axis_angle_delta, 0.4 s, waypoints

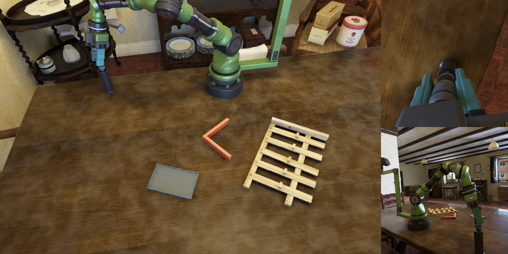R -58 -511 923, 14 -27 -95, -88 -47 0, 34. Camera 884 -242 1508, -66 6 -74, 14 99 -4

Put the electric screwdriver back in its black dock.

position: 0.0 0.0 -1.3; rotation: 0.83 0.54 0.13 0.1; gripper: 0.0
